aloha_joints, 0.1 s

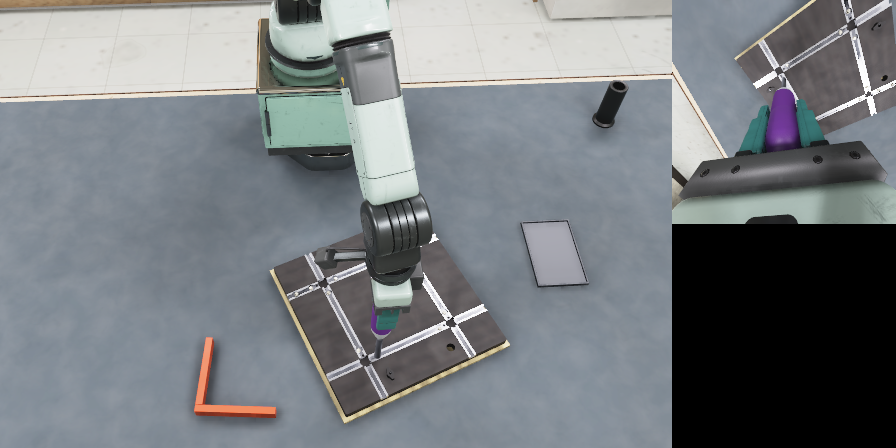R joints -7 45 5 91 -5 44 -78, 527 67 184, 0 0 -100, -100 -4 0, 34. Camera 1001 -31 1071, -58 3 -81, 5 100 0
[-0.129, 0.779, 0.079, 1.595, -0.082, 0.769, -1.367, 0.37]

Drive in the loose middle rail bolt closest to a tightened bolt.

[-0.129, 0.784, 0.079, 1.595, -0.082, 0.763, -1.365, 0.26]
